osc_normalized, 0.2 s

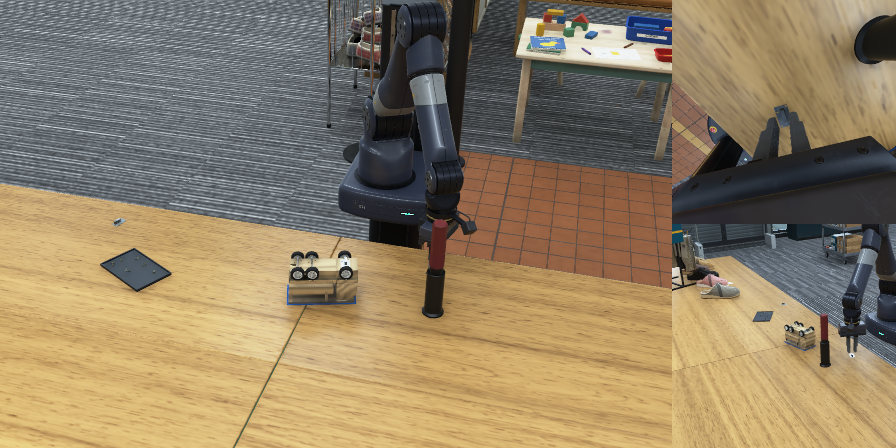R 404 200 32, 0 -1 -100, 96 -28 0, 17. Base. Camera 2003 400 1120, -82 -23 -53, -27 96 1

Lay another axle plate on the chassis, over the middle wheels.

[-0.005, -0.001, -0.074, 0.000, 0.000, 0.000, 0.69, 0.000, 0.000, 0.000]
